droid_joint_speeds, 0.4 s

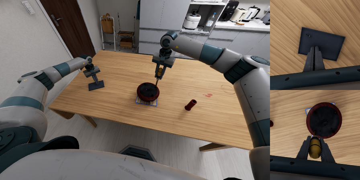R joints 86 20 -84 87 -95 95 -93, 654 -55 978, 2 0 -100, 35 94 1, 29. L joints 63 52 -72 66 -104 80 -114, 666 514 781, 0 -1 -100, -80 60 -1, 2. Torso joints 720. Base. Camera 131 17 1439, 61 13 -78, 20 -98 0

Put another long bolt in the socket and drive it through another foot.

[0.11, -0.05, 0.06, 0.05, 0.10, 0.10, 0.11, 0.85, -0.09, 0.14, 0.18, 0.31, 0.39, 0.02, 0.26, 1.00, 0.001, 0.000, 0.000, 0.000]
